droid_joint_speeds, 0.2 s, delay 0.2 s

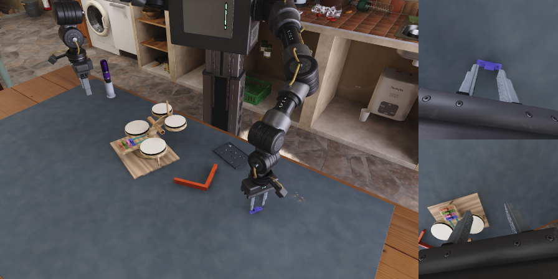R joints 110 53 -119 111 -74 7 3, 472 -388 258, 0 0 -100, -60 -80 0, 60. L joints 73 29 -104 50 -63 3 -19, 604 364 31, 0 -1 -100, 73 -68 0, 35. Torso joints 805. Camera 1267 443 823, -73 -28 -62, -36 93 0

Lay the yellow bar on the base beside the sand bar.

[0.00, 0.00, 0.00, 0.00, 0.00, 0.00, 0.00, 0.45, 0.00, 0.00, 0.00, -0.01, 0.00, 0.00, 0.00, 0.71, 0.000]
